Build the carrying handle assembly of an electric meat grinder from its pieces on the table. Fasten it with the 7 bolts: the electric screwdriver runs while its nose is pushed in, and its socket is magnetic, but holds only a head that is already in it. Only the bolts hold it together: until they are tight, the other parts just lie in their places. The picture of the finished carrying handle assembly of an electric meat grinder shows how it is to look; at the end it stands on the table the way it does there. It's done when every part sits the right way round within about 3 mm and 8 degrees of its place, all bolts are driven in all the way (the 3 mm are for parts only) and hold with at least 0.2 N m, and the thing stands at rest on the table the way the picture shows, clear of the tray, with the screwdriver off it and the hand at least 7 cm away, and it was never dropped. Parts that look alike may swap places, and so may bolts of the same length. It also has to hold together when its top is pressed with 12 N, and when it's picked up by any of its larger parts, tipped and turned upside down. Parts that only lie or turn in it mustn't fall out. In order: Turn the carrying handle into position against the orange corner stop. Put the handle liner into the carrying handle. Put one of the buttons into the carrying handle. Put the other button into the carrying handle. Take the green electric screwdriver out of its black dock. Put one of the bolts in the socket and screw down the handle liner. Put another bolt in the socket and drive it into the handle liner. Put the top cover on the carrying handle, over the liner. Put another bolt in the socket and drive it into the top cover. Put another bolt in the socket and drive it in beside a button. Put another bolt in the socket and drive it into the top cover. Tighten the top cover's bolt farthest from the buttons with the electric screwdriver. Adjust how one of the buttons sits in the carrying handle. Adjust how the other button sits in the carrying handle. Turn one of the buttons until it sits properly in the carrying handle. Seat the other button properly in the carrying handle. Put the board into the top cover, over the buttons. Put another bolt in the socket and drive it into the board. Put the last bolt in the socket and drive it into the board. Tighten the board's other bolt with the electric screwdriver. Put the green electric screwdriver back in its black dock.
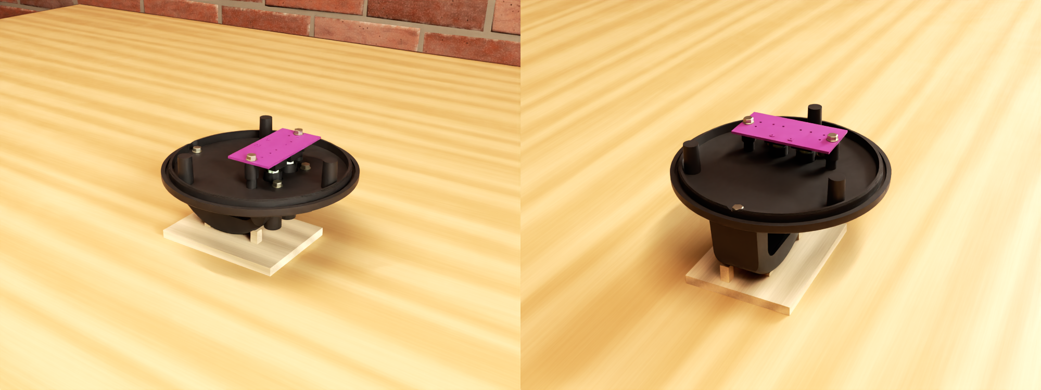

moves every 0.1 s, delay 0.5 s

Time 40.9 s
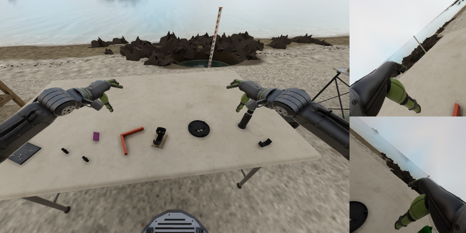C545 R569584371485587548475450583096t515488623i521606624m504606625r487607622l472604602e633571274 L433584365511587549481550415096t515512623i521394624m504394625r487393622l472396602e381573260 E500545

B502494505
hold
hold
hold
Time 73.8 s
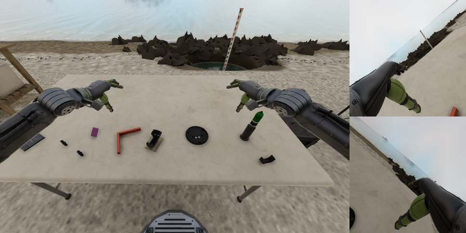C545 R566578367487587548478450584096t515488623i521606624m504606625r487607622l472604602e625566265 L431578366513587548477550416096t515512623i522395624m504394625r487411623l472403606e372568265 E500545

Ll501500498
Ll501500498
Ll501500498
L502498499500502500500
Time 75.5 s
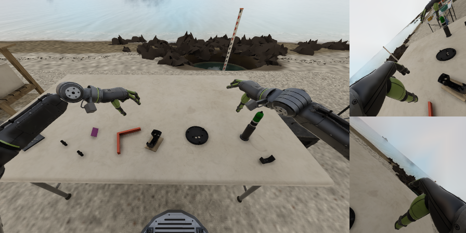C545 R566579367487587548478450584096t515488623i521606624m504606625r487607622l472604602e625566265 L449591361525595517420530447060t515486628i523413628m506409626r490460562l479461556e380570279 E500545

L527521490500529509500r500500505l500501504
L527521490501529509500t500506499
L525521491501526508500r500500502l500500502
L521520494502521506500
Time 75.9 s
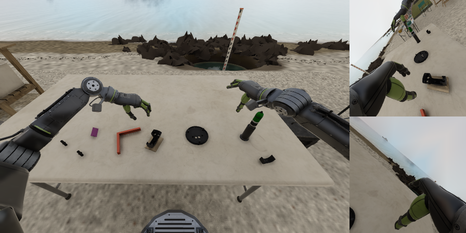C545 R566579367487587548478450584096t515488623i521606624m504606625r487607622l472604602e625566265 L459601357517599503403517485059t516486626i523413626m506411625r490460559l479460553e392573291 E500545

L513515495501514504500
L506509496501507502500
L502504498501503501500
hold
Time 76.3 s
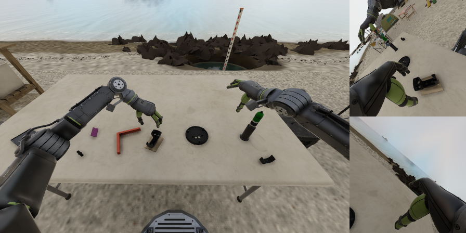C545 R566579366487587548478450584096t515488623i521606624m504606625r487607622l472604602e625566264 L470610353505600499404505527071t515496625i524410626m506410625r490460564l479461558e407574301 E500545

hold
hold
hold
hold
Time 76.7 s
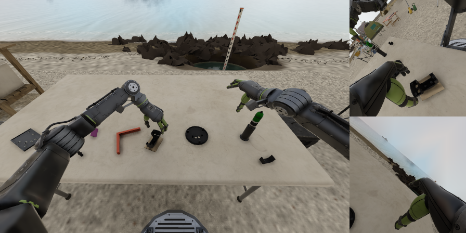C545 R566579366487587548478450584096t515488623i521606624m504606625r487607622l472604602e624566264 L474615352500600500409500541071t515496624i524410626m506410625r490460566l478461560e412575304 E500545

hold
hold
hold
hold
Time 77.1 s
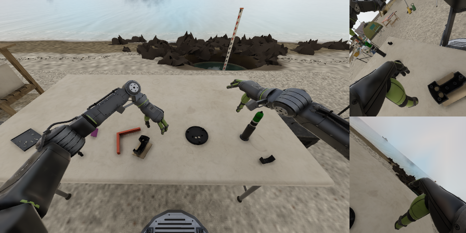C545 R566579366487587548478450584096t515488623i521606624m504606625r487607622l472604602e625566264 L474615352500600500409500541071t515496624i524410626m506410625r490460566l478461560e412575304 E500545

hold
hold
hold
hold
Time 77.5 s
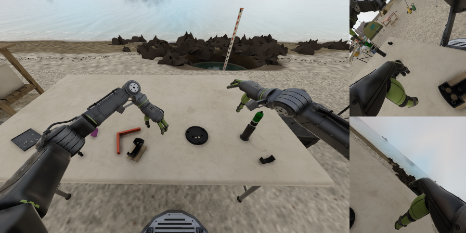C545 R566579366487587548478450584096t515488623i521606624m504606625r487607622l472604602e625566264 L474615352500600500409500541071t515496624i524410626m506410625r490460566l478461560e412575304 E500545

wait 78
L498498498
L496496497
L491494495
L483493491500499500500e483496493
L475494485500498500500
L468496480500498500500
L466499477
L468501480499498500500
L473503484
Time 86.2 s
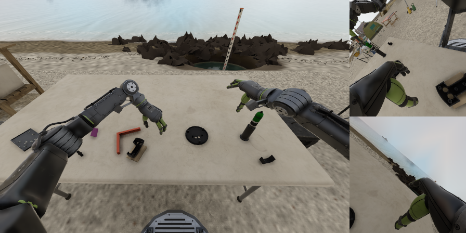C545 R566579366487587548478450584096t515488623i521606624m504606625r487607622l472604602e625566264 L470613350500600500408500540071t515496624i524410626m506410625r490460566l478461560e408574302 E500545

L483504490
L492504494500500500500
hold
L499500499
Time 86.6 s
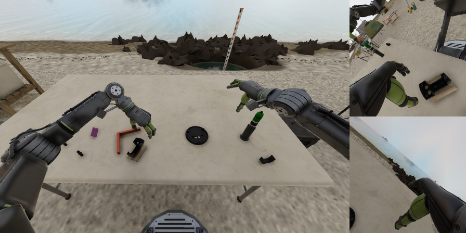C545 R566578366487587548478450584096t515488623i521606624m504606625r487607622l472604602e625566264 L457613342500600500407500538071t515496624i524410626m506410625r490460566l478461560e395574293 E500545

hold
hold
hold
hold
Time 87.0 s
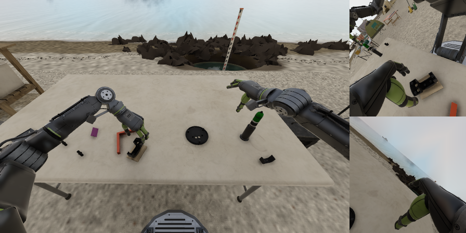C545 R566579367487587548478450584096t515488623i521606624m504606625r487607622l472604602e625566265 L452615339500600500407500537071t515496624i524410626m506410625r490460566l478461560e392575290 E500545

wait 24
L500502499
L500507499
L500513500
L500517500
L501517500
L501515499
L500511499501500500500
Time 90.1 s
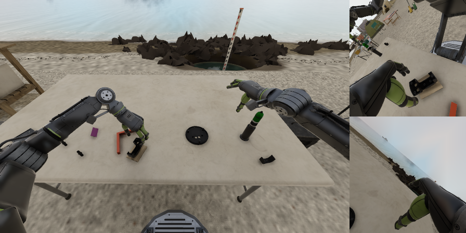C545 R566578366487587548478450584096t515488623i521606624m504606625r487607622l472604602e625566265 L452616339500600499407500537071t515496624i524410626m506410625r490460566l478461560e392575289 E500545

L500507499
L500504499
hold
hold
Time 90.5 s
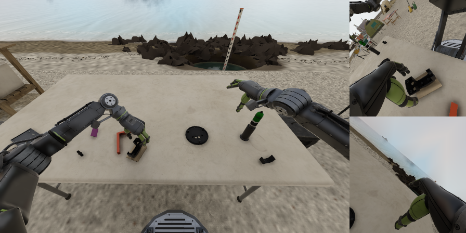C545 R566578366487587548478450584096t515488623i521606624m504606625r487607622l472604602e625566264 L453624339500600499407500537071t515496624i524410626m506410625r490460566l478461560e393578289 E500545

hold
hold
hold
hold
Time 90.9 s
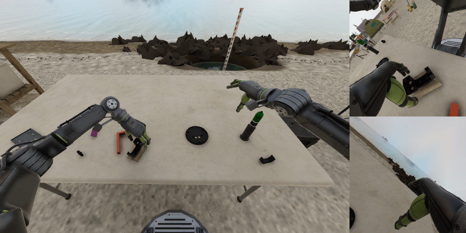C545 R566578366487587548478450584096t515488623i521606624m504606625r487607622l472604602e625566265 L453626339500600500407500537071t515496624i524410626m506410625r490460566l478461560e393579289 E500545

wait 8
Lt500499500m500501500
Lt500495500i500504500m500505500
hold
Lt500495500i500504500m500505500
Lt500496500i500504500m500505500
Lt500496500i500504500m500505500
Lt500496500i500504500m500505500
Lt500496500i500505500m500505500
Lt500496500i500505500m500505500
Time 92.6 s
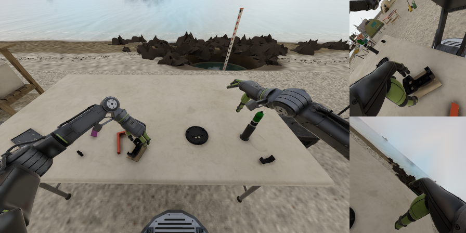C545 R566578366487587548478450584096t515488623i521606624m504606625r487607622l472604602e625566265 L453626339500600500407500537063t515492624i524414626m506414625r490460566l478461560e393579289 E500545

Lt500496500i500505500m500505500
Lt500496500i500505500m500501500
Lt500501500i500506500
Lt500498499i499502499m500502499
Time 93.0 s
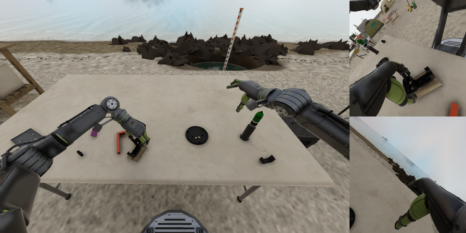C545 R566578366487587548478450584096t515488623i521606624m504606625r487607622l472604602e625566265 L453626339500600500407500537053t515488624i524418626m506420625r490460566l478461560e393579289 E500545

Lt500493499i499503499m500505499r500499499l500499499
Lt501486499i499504499m500506499r500500497l501500497
Lt501487499l501499497
Lt501487499i500506500m500506499r500500497
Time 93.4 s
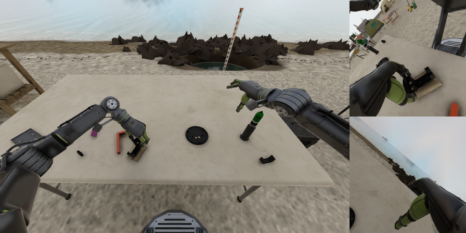C545 R566578366487587548478450584096t515488623i521606624m504606625r487607622l472604602e625566265 L453626339500600500407500537047t515486625i524424626m506423626r490460566l478461560e393579289 E500545

L500499499500499500500m500507498r500500497l501500497
L499498499500497500500i500507499l500500498
L498497500500493500500r500500497l500500498e494496496
L498497500500486500500i499506499r500500497l500500498
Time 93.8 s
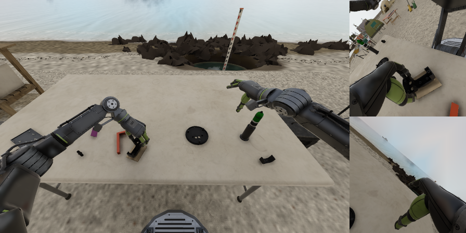C545 R566578366487587548478450584096t515488623i521606624m504606625r487607622l472604602e625566264 L453626339500600500407500537045t515485624i524424625m506424625r491460563l479461557e393579289 E500545

L498498500500480499500l500499498
L497499499500477499500m500506499r499499498l500499498
L497499499500476500500
L497499499500476500500l500499499
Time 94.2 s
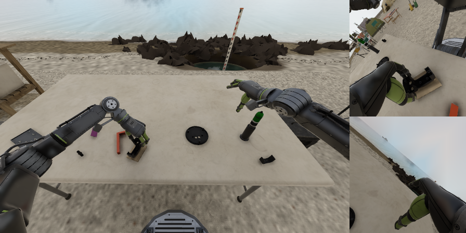C545 R566578366487587548478450584096t515488623i521606624m504606625r487607622l472604602e625566264 L452626339500600500405500532045t515485625i524425626m506425625r491460560l479460555e392579288 E500545

L498500498501479500500r500499499l500499499
L499500498501486500500
L499501499500492500500r500499499
Lr500498499
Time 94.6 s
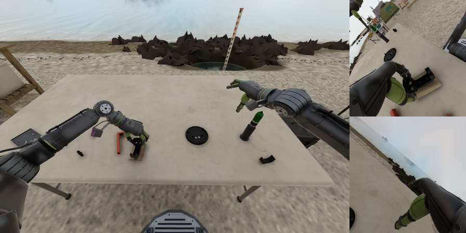C545 R566579366487587548478450584096t515488623i521606624m504606625r487607622l472604602e625566264 L452626340500600500400500500045t515485625i524425626m506425625r490459557l479459552e386578281 E500545

hold
L500499499
hold
hold
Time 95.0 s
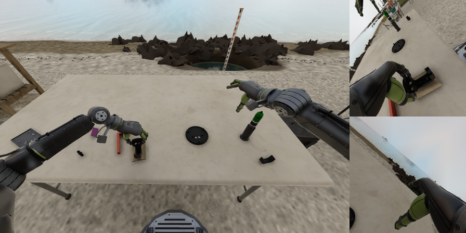C545 R566579367487587548478450584096t515488623i521606624m504606625r487607622l472604602e625566265 L451626339500600500403500477045t515485625i524425626m506425625r490458557l478458551e383578277 E500545

Lt500492499i500503499m500504499
Lt500499500i500501500m500501500
Lt500502500i500498500m500498500
Lt500504500i500496500m500496500
Lt500507500i500491500m500491500r500501501l500501501
Lt500512500i500486500m500487500r500501502l500501504
Lt500508500i500490500r500502506l500501503
Lr500501504l501501506
Lr500501507l501501504
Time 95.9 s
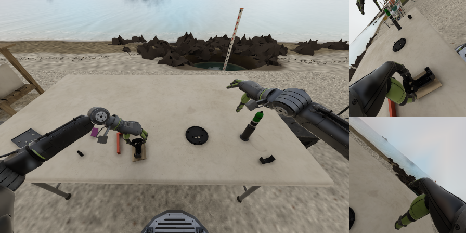C545 R566579367487587548478450584096t515488623i521606624m504606625r487607622l472604602e625566265 L451626339500600500403500477049t515487625i524423626m506423626r490457556l478458551e383578277 E500545

Ll501501504
Lr500501503l500500502
Lt500499500r500500501l500500501
Lr500500501
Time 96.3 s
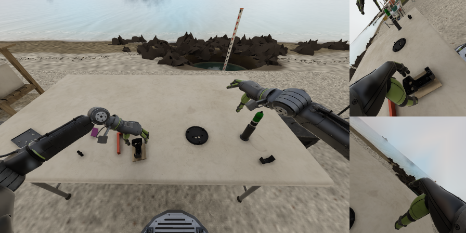C545 R566579367487587548478450584096t515488623i521606624m504606625r487607622l472604602e625566265 L451626339500600500403500477072t515497625i524410626m506411626r490459560l478460554e383578277 E500545

hold
hold
hold
L500498499
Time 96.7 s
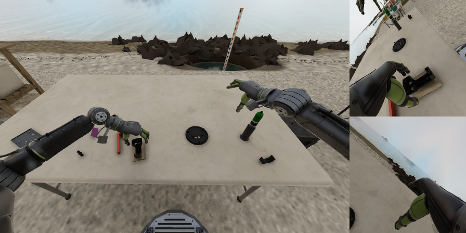C545 R566579367487587548478450584096t515488623i521606624m504606625r487607622l472604602e625566265 L451626339500600500403500477072t515497625i524410626m506410625r490460566l479461559e383578277 E500545

L500494499
L499489499
L499481499
L499475499
L500477499
L500484499
L500491500
hold
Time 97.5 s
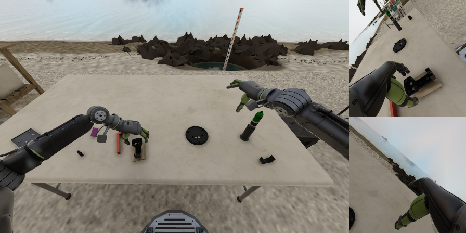C545 R566579367487587548478450584096t515488623i521606624m504606625r487607622l472604602e625566265 L451623339500600500403500477072t515497625i524410626m506410625r490460566l479461559e382577277 E500545

L500499499
hold
hold
hold
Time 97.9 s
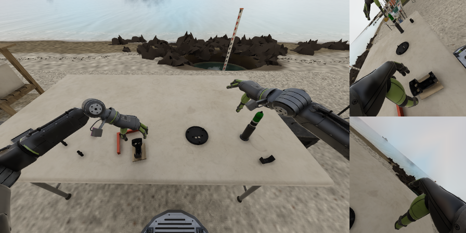C545 R566579367487587548478450584096t515488623i521606624m504606625r487607622l472604602e625566265 L451615339500600500403500477072t515497625i524410626m506410625r490460566l479461559e381574278 E500545

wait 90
Ri499500500m500495500r500499500
Ri497500500m500471496r500482501l500494503
Ri496500500m501447477r501452490l503467506
Ri495500500m502448460r502438461l507440489
Rm502469456r502457449l507444460
Rm501489472r501482460l503471455
Rr501497484l500496471
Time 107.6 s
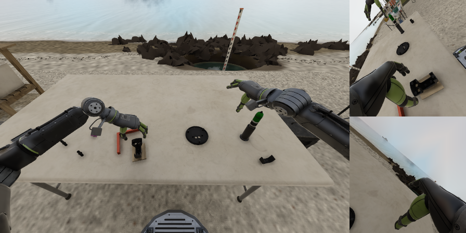C545 R566579367487587548478450584096t515488623i521606624m504603625r487606622l472604602e625566265 L451615339500600500403500477072t515497625i524410626m506410625r490460566l479461559e381574278 E500545

Rm500500496r500500496l500502490
Rr500501496l501500496
Rm500500499r500501496
Rr500500498
